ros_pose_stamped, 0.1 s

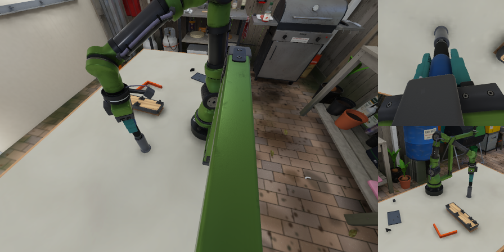R 265 194 182, 5 3 -100, 59 -81 1, 35. Camera -3 427 540, 14 -60 -78, -97 -23 0
pose: {position: {x: 0.2649, y: 0.1937, z: 0.1823}, orientation: {x: -0.951, y: -0.309, z: -0.027, w: 0.006}}
gripper: {position: 0.0346}

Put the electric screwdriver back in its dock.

pose: {position: {x: 0.2642, y: 0.1925, z: 0.1753}, orientation: {x: -0.951, y: -0.309, z: -0.027, w: 0.006}}
gripper: {position: 0.0000}
